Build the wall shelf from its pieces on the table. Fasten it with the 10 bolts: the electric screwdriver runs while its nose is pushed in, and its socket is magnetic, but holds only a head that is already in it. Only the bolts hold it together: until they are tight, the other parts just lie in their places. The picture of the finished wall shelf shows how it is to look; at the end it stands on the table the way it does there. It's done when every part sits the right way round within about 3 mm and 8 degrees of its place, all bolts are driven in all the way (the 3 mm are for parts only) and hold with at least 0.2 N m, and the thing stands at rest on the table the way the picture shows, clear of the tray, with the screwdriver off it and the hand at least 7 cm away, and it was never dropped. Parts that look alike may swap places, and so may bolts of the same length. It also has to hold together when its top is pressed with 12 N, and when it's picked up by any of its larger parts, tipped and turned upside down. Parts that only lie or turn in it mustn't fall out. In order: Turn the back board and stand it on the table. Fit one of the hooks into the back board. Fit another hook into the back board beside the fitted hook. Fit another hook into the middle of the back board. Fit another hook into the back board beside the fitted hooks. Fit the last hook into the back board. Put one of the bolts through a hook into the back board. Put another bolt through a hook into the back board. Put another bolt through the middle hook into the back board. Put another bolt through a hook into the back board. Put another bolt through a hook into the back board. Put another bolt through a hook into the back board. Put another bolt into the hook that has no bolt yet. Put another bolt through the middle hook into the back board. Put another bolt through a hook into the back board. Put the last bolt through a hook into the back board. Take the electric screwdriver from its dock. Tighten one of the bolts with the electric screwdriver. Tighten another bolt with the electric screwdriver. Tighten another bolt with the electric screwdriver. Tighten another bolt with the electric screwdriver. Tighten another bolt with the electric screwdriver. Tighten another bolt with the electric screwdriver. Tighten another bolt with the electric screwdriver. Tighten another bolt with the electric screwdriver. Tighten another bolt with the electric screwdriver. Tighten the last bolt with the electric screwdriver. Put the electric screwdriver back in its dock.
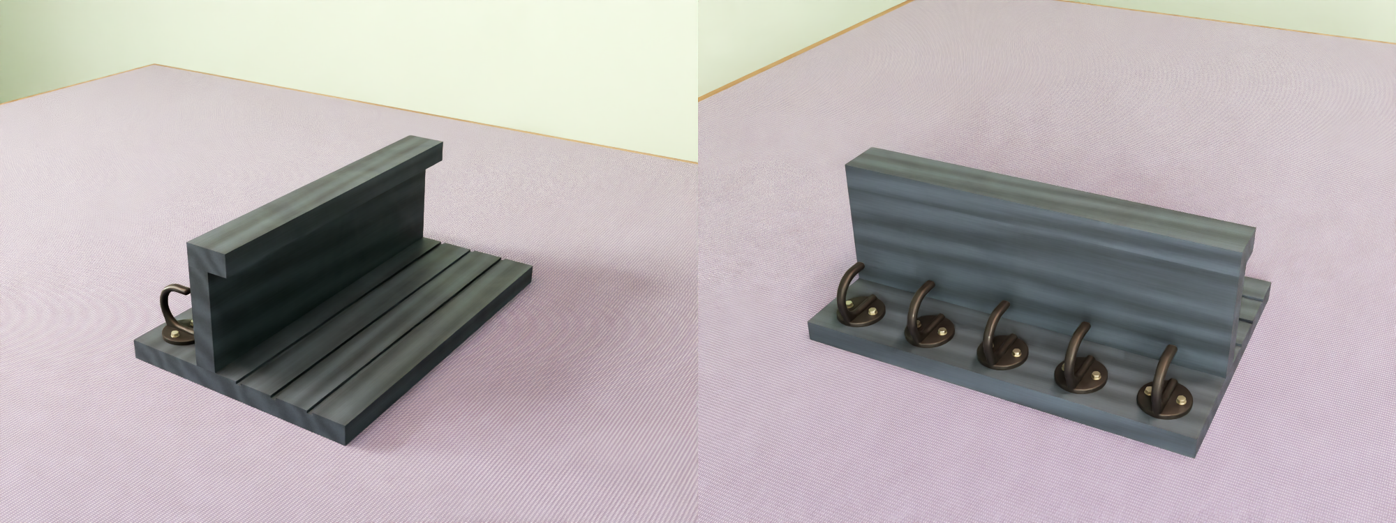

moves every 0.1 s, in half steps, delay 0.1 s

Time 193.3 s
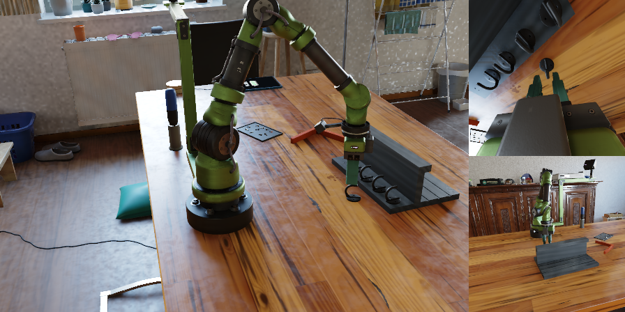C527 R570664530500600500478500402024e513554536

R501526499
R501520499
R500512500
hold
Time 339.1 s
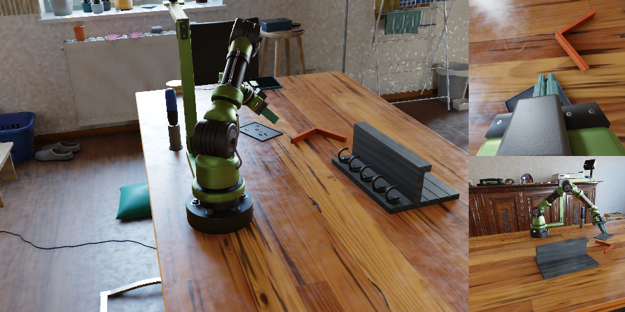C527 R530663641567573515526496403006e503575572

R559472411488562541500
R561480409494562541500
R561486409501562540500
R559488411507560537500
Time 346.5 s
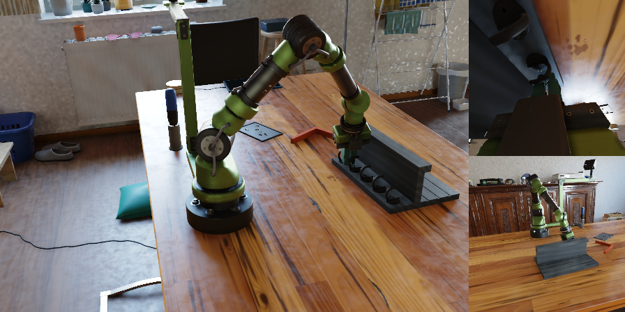C527 R577671573504594534401508489010e534564512

hold
hold
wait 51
R500498500
R500494497
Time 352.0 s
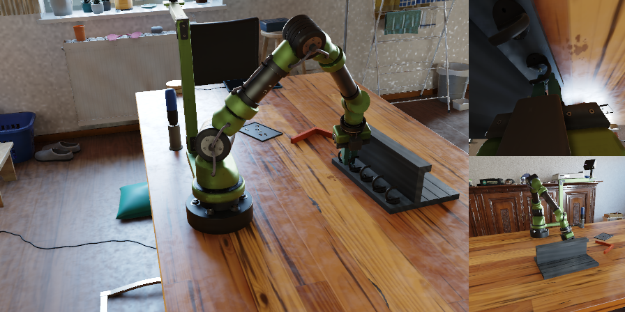C527 R577671573504594534401508489010e534564512

R497486494
R495474491
R492464494500498500500
R483458502500494503500
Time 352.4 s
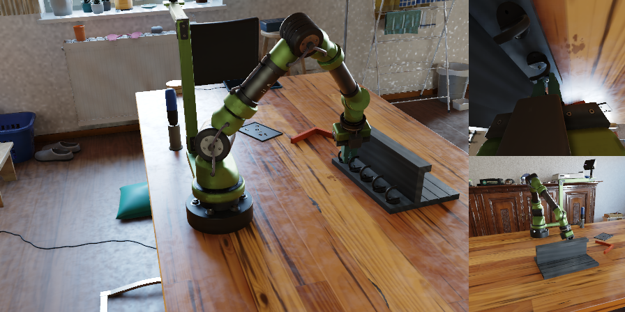C527 R576668572504594534401508489010e532563511

R470460517500490503503
R454468539500486503500
R442478558501484504500
R433486569501482504500
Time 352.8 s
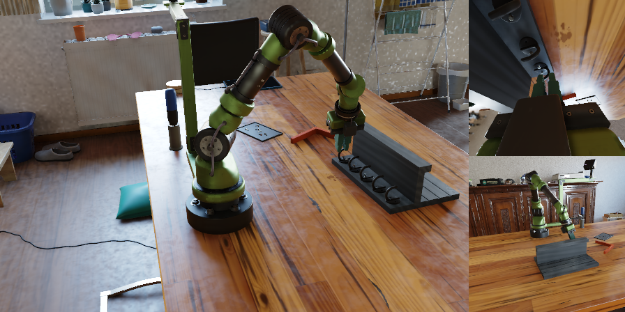C527 R570660575500594534402507482013e526558511

R430494572501482504500
R429500576501482504500
R430504578501480504500e513510535
R431506576501480504500
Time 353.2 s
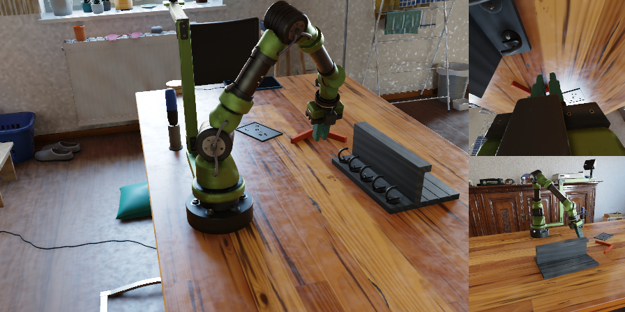C527 R555658590493594534405504470013e525558519

R433508575503482506500
R433510575504482504500
R431512576504480504500
R431512576504480504500
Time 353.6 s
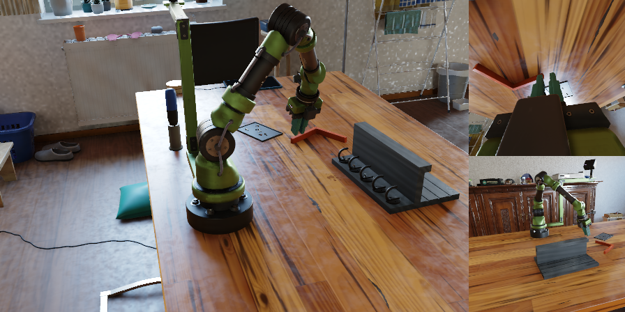C527 R541660607485593534410501457013e528561528

R430514575504482504500
R431516576504482504500e512532554
R434518576507482505500
R436522575507482505500
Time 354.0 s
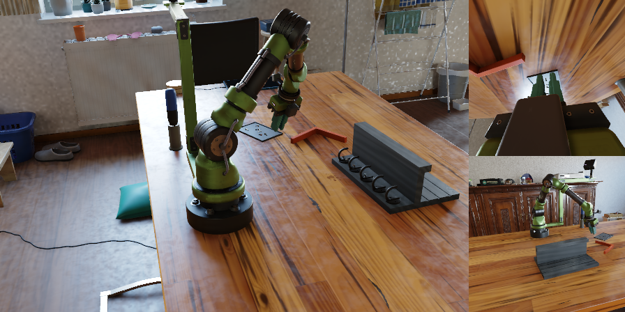C527 R526663623477592533417500444013e530566540

R439526572506482503500
R443528568506484503500
R452528560506488503500
R465522545504492502500
